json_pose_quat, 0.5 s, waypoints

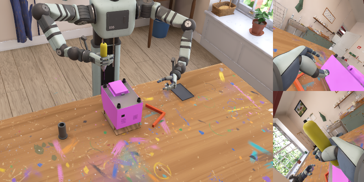R 518 -160 377, 4 100 2, 100 -4 1, 0, tips 11 48 96, 17 36 102, 4 32 100, -10 36 101. L 591 106 189, 6 -99 -11, -100 -6 0, 34, tips 12 -7 104, 12 -71 105, 6 -36 63, -8 -34 55. Base. Camera 1753 -579 1218, -71 32 -63, 37 93 7
{"right": {"position": [0.518, -0.160, 0.377], "rotation": [0.490, -0.502, -0.487, -0.520], "gripper": 0.000, "thumb": [0.011, 0.048, 0.096], "index": [0.017, 0.036, 0.102], "middle": [0.004, 0.032, 0.100], "ring": [-0.010, 0.036, 0.101]}, "left": {"position": [0.591, 0.106, 0.189], "rotation": [0.458, 0.542, -0.511, 0.485], "gripper": 0.034, "thumb": [0.012, -0.007, 0.104], "index": [0.012, -0.071, 0.105], "middle": [0.006, -0.036, 0.063], "ring": [-0.008, -0.034, 0.055]}, "base": [0.000, 0.000, 0.000]}

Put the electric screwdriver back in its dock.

{"right": {"position": [0.571, -0.328, 0.309], "rotation": [0.353, -0.604, -0.357, -0.619], "thumb": [0.015, 0.063, 0.087], "index": [0.015, 0.021, 0.093], "middle": [0.005, 0.032, 0.100], "ring": [-0.009, 0.033, 0.100]}, "left": {"position": [0.568, 0.265, 0.248], "rotation": [0.399, 0.565, -0.624, 0.364], "index": [0.012, -0.072, 0.105], "middle": [0.006, -0.036, 0.062]}}
